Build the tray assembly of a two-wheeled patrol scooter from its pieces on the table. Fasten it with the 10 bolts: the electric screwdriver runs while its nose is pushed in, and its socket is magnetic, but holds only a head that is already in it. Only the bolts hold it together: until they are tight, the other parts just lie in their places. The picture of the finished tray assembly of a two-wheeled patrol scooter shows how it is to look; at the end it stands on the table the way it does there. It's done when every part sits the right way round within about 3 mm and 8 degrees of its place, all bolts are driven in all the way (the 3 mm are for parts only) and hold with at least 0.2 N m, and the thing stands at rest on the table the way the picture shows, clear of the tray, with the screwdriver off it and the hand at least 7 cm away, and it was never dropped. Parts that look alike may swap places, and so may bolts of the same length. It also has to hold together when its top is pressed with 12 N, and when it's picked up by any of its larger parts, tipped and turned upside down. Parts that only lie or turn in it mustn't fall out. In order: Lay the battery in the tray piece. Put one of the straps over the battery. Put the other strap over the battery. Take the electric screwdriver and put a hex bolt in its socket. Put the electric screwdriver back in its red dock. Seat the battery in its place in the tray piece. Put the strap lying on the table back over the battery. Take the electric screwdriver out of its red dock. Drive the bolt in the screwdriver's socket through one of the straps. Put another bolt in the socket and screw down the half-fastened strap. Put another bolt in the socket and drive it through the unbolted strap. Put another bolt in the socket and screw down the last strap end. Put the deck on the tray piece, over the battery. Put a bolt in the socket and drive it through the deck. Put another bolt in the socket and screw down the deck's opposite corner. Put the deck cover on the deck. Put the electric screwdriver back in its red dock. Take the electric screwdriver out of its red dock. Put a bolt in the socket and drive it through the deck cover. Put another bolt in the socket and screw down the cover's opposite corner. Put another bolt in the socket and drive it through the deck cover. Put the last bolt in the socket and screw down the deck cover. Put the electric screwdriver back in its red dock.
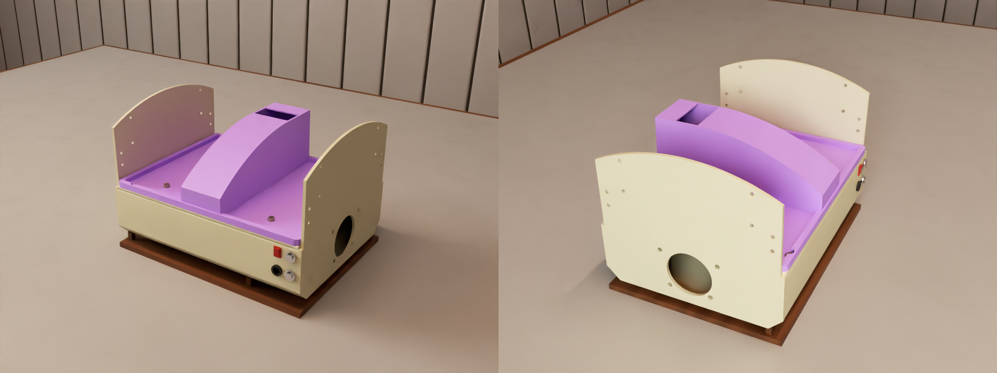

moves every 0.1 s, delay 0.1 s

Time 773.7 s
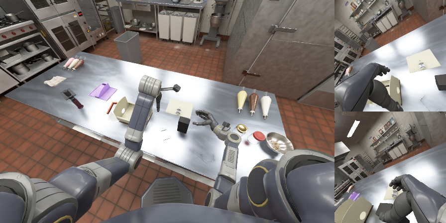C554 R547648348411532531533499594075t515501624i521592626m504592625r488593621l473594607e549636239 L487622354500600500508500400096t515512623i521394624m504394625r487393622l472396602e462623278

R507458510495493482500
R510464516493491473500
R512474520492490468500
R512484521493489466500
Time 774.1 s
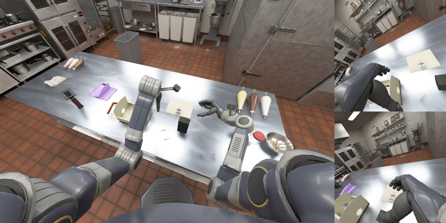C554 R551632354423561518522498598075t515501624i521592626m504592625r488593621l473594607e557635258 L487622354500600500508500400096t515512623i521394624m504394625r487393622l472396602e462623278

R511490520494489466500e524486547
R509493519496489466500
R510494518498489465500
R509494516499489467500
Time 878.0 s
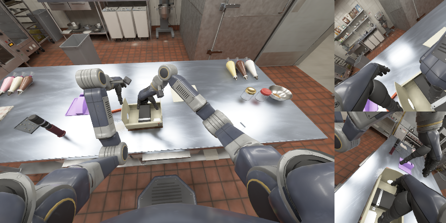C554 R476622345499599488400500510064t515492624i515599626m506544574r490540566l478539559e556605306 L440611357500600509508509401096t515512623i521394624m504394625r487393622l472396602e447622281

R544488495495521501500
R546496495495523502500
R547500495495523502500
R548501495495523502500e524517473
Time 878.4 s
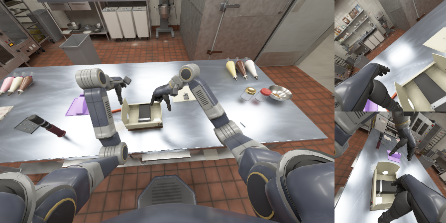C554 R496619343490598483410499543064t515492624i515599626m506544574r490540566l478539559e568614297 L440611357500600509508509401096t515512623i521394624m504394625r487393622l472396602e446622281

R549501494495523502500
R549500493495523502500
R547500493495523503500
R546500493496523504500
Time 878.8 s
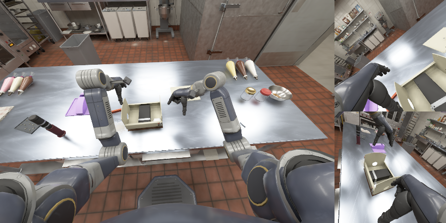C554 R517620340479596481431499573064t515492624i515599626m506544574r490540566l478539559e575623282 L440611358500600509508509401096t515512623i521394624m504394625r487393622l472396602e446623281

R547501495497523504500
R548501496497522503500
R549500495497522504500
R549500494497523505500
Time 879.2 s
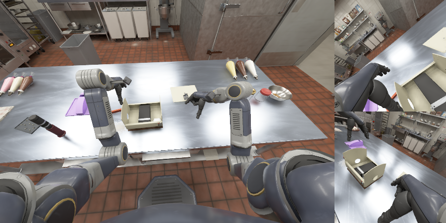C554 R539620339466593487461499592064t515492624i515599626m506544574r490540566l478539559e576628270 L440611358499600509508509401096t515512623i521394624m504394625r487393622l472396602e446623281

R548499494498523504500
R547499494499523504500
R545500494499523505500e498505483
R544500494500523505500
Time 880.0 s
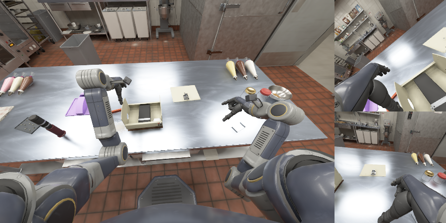C554 R580620336451586517533500594064t515492624i515599626m506544574r490540566l478539559e572633256 L440611358499600509508509401096t515512623i521394624m504394625r487393622l472396602e446623281

R545499495502523504500
R544501495503523504500
R544504493503524504500
R542510492503523503500
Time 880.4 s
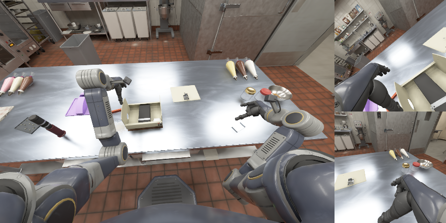C554 R601620335455581537564500576064t515492624i515599626m506544574r490540566l478539559e570634254 L440611358499600509508509401096t515512623i521394624m504394625r487393622l472396602e446623281

R539517491503520503500
R532526492503517502500
R524534495503513501500
R517540496502510501500
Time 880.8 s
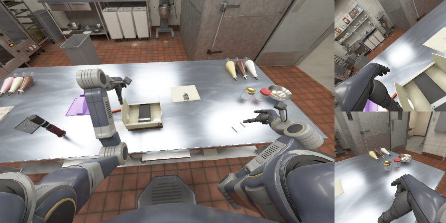C554 R616632333464578551582500557064t515492624i515599626m506544574r490540566l478539559e563635250 L440611358499600509508509401096t515512623i521394624m504394625r487393622l472396602e446623281

R514543497501508500500
R511540497501506500500
R509532498501505500500
R506520498501504500500
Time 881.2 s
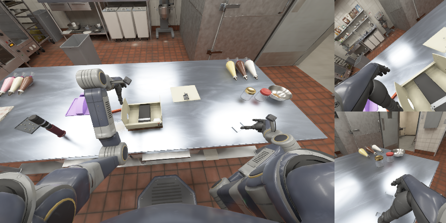C554 R622649332469577556587500549064t515492624i515599626m506544574r490540566l478539559e556636247 L440611358499600509508509401096t515512623i521394624m504394625r487393622l472396602e446623281

hold
R500500499
hold
hold
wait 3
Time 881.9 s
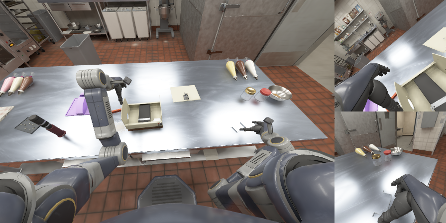C554 R623651332469576557588500547064t515492624i515599626m506544574r490540566l478539559e555636247 L440611358499600509508509401096t515512623i521394624m504394625r487393622l472396602e446623281

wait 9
R499501500
R499507502
R498514505
R498520508500499500500
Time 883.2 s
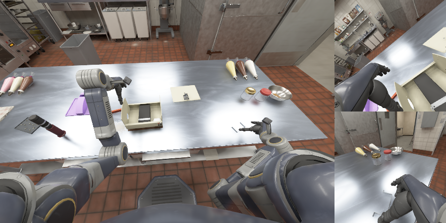C554 R622654333469576557588500547064t515492624i515599626m506544574r490540566l478539559e555636247 L440611358499600509508509401096t515512623i521394624m504394625r487393622l472396602e446623281

R498524508
R499523505
R499520501
R500515499
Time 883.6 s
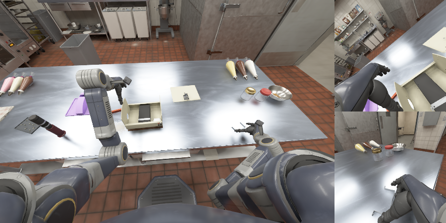C554 R622665336469576556588500548064t515492624i515599626m506544574r490540566l478539559e554636246 L440611358499600509508509401096t515512623i521394624m504394625r487393622l472396602e446623281

R500510499
R500505499
hold
hold
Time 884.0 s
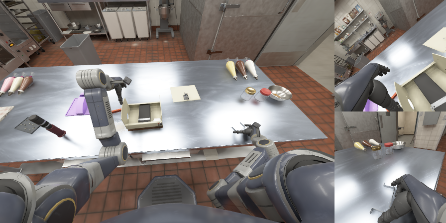C554 R622668336469576556588500548064t515492624i515599626m506544574r490540566l478539559e554636246 L440611358499600509508509401096t515512623i521394624m504394625r487393622l472396602e446623281

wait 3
Rt500504500i500499500
Rt500505500i500498500
hold
Rt500502500i500502499
hold
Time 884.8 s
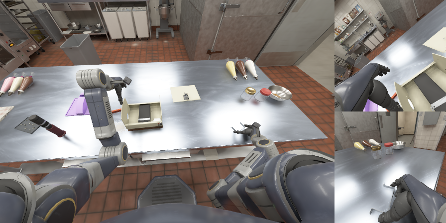C554 R622668336469576556588500548056t515497624i515594627m506544574r490540566l478539559e554636246 L440611358499600509508509401096t515512623i521394624m504394625r487393622l472396602e446623281

hold
Rt500504501
Rt500513501i500495501m500500497r500500498l501500499
Rt500522501i500485502r500500497l501500497
Rt500523500i500483501m500500497
Ri500483501m500500497r500500497l501500497
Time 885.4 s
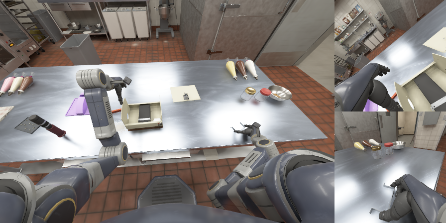C554 R622668336469576556588500548050t516503625i515591628m506544571r490540563l479539557e554636246 L440611358499600509508509401096t515512623i521394624m504394625r487393622l472396602e446623281

Rm500500497r500500497
Rt500521499i501482501m500500497l500500498
Rm500500497r500501497l500500498
Rm500500497l500500498
Rm500500497r500501497l500501498
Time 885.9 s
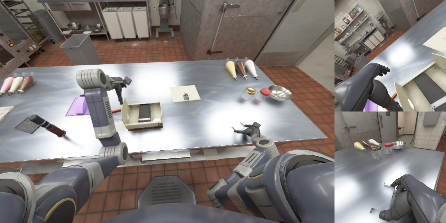C554 R622668336469576556588500548049t516504625i515591627m506544567r490541559l479539554e554636246 L440611358499600509508509401096t515512623i521394624m504394625r487393622l472396602e446623281

Rm500500497
Rr500501498l500501499
Rm500501498l500501499
Rr500501499
R499497500498499499500r500501499l500501499
R498493501496499497500
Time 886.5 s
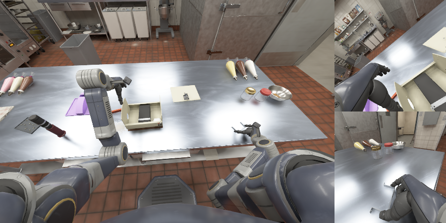C554 R622667336469577556588500548049t516504625i515591627m506545563r490542557l479541551e554636246 L440611358499600509508509401096t515512623i521394624m504394625r487393622l472396602e446623281

R498488503489500493500
R497485503481500489500
R497484504474500486500e521498510
R497486505470500484500
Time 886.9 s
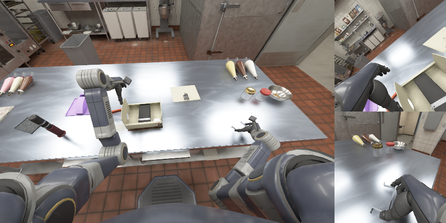C554 R621663337479591537587500549049t515504625i515591627m506545563r490543556l479542551e559636249 L440611358499600509508509401096t515512623i521394624m504394625r487393622l472396602e446623281

R498489504468500482500
R497492504468500482500
R497494504468500482500
R497496504467500483500
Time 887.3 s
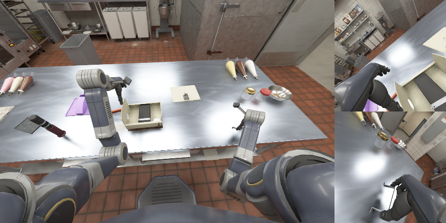C554 R621659337506599490587500549049t515504625i515591627m506545563r490543556l479542551e570633261 L440611358499600509508509401096t515512623i521394624m504394625r487393622l472396602e446623281

R497498505467500483500
R496499505468500483500
R497502503472500484500
R498504502478499487500
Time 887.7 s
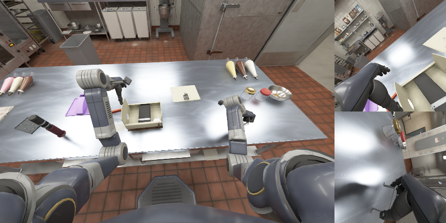C554 R621658338530578445588500548049t515504625i515591627m506545563r490543556l479542551e576626276 L440611358499600509508509401096t515512623i521394624m504394625r487393622l472396602e446623280

R499506501487499493500
R500507499495500498500
R501506499
R500504500t501520500
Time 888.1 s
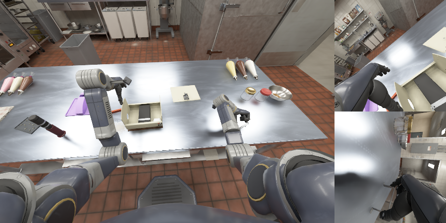C554 R621661337537564433587500549049t515504625i515591627m506545563r490543556l479542551e576623281 L440611357499600509508509401096t515512623i521394624m504394625r487393622l472396602e446623280

hold
hold
Rt502520499
R500500498
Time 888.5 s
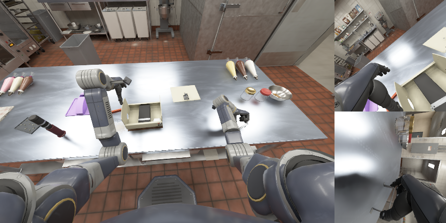C554 R621662338537564433587500549049t515504625i515591627m506545563r490543556l479542551e576623281 L440611358499600509508509401096t515512623i521394624m504394625r487393622l472396602e446623280

hold
hold
Rt502518500i500484501
Rt501508501i500493501
Rt500499500i501500500
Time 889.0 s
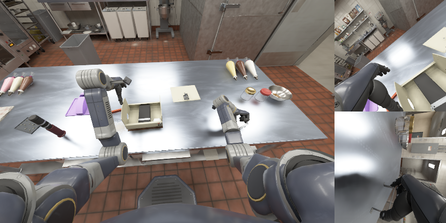C554 R621662338537564433587500549050t515504625i515592627m506545563r490543556l479542551e576623281 L440611358499600509508509401096t515512623i521394624m504394625r487393622l472396602e446623280

Rt500498500i500501500
Rt500497500i500502500
Rt500497500i500503499
Rt500490499i500506498m500499504r500498502l500499501
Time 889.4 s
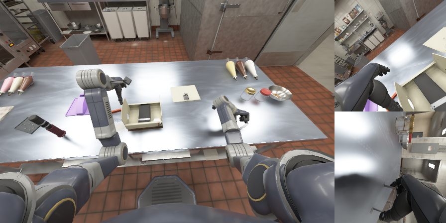C554 R621662338537564433587501549055t514500625i515594627m506545563r490543556l479542551e576624281 L440611358499600509508509401096t515512623i521394624m504394625r487393622l472396602e446623280

Ri500510497m500498507r500499504l500498505
Rt501493499i500511497m500498508l500499504
Rt501497499m500500506r500499506l500499506
Ri500504499m500501504r500499505
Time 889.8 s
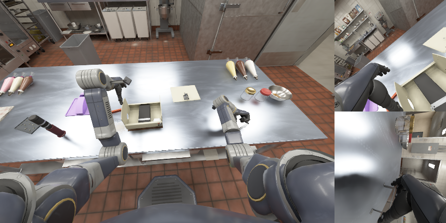C554 R621662338537564433587501549067t515490624i515603625m506543571r490541561l478540555e576624281 L440611358499600509508509401096t515512623i521394624m504394625r487393622l472396602e446623280

Rm500501503r500499505l501499504
hold
hold
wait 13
R500499499502500501500
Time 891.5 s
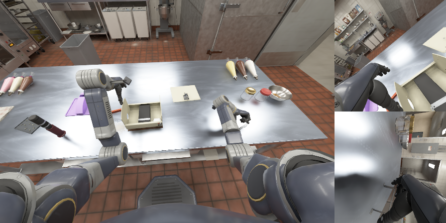C554 R621662338537564433587500549069t515490623i515604624m506544574r490540566l479539559e576623281 L440611358499600509508509401096t515512623i521394624m504394625r487393622l472396602e446623280

R500498498508500504500e504504491
R500496496514499507500
R501495494519499511500
R502495493523499513500
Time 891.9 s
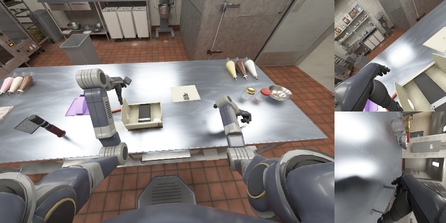C554 R621661337532577444587500550069t515490623i515604624m506544574r490540566l479539559e576627273 L440611357499600509508509401096t515512623i521394624m504394625r487393622l472396602e446623280

R502495494524499513500
R502496495522499512500
R502497495518500510500
R501498496512500507500
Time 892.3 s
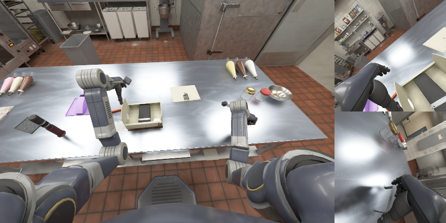C554 R622660337515596475586500551069t515490623i515604624m506544574r490540566l479539559e571632262 L440611358499600509508509401096t515512623i521394624m504394625r487393622l472396602e446623281

R501498498506500503500
R500499499
hold
hold
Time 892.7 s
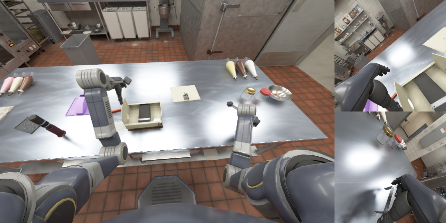C554 R622660336510598483586500551069t515490623i515604624m506544574r490540566l479539559e570633260 L440611358499600509508509401096t515512623i521394624m504394625r487393622l472396602e446623281

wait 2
Rt500508501i500495501
hold
Ri500494501
Rt500505501i500494501
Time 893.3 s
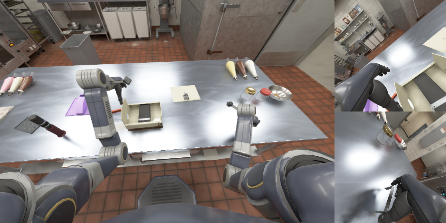C554 R622660336510598483586500551059t515497624i515598626m506544574r490540566l479539559e570633260 L440611358499600509508509401096t515512623i521394624m504394625r487393622l472396602e446623281

Rt500511501i500488501m500500497r500500497l500500498
Rt500519501i500482501l500500497
Rt501523500i501479501m500500497r500500497
Rm500500497r500500497l501500497
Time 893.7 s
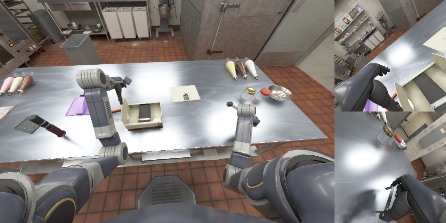C554 R622660336510598483586500551049t515503625i515591626m506544571r490540563l479539557e570633260 L440611358499600509508509401096t515512623i521394624m504394625r487393622l472396602e446623281

Rt501522499i502479500m500500497r500500497
Ri501478499m500500497r500500497l501501498
Rm500500497r500500497l500500498
Rm500500497l500500498
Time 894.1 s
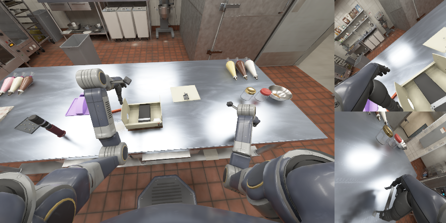C554 R622660336511598483586500551049t515503625i515590626m506544567r490540559l480539554e570633260 L440611358499600509508509401096t515512623i521394624m504394625r487393622l472396602e446623281

Ri501479500m500500497r500501498l500501498
Rm500500497
Rm500501498r499501498l500501499
Rm500501498r499501499
